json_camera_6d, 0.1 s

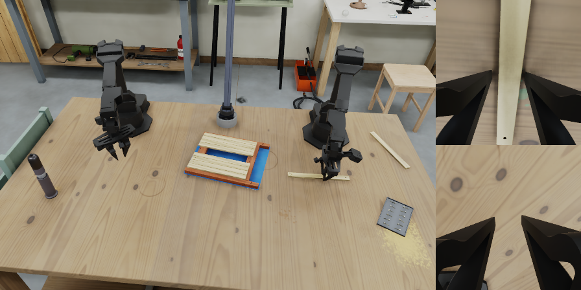R -368 40 1249, 0 75 66, -77 42 -48, 27. L 436 126 1352, 0 75 66, 8 -66 75, 34. Camera 1005, 0 -75 -66
{"right": {"position": [-0.368, 0.040, 1.249], "rotation": [0.641, 0.511, -0.573, -0.768, 0.423, -0.481], "gripper": 0.027}, "left": {"position": [0.436, 0.126, 1.352], "rotation": [-0.997, -0.054, 0.060, 0.080, -0.660, 0.747], "gripper": 0.034}}

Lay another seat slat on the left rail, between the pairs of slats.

{"right": {"position": [-0.368, 0.040, 1.250], "rotation": [0.641, 0.512, -0.572, -0.768, 0.424, -0.480], "gripper": 0.028}, "left": {"position": [0.436, 0.126, 1.352], "rotation": [-0.997, -0.054, 0.060, 0.080, -0.660, 0.747], "gripper": 0.032}}
